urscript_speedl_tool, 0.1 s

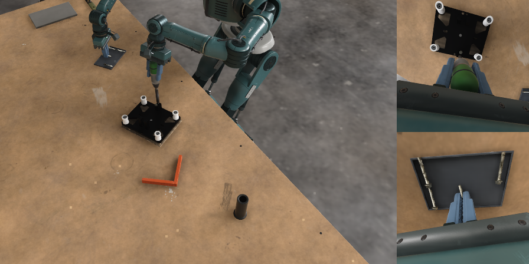R -452 1240 1469, 0 100 0, -22 0 -97, 4. L -173 1039 1105, -13 97 -22, -86 0 52, 33. Base. Camera 1256, 0 78 62, 100 0 0

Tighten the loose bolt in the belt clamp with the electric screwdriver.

speedl(in_tool([0.000, 0.000, 0.000, 0.00, 0.00, 0.00]), a=5) # right
rq_move(255) # right
speedl(in_tool([-0.003, 0.000, 0.008, 0.00, 0.00, 0.00]), a=5) # left
rq_move(254) # left
set_base([0.000, 0.000, 0.00])
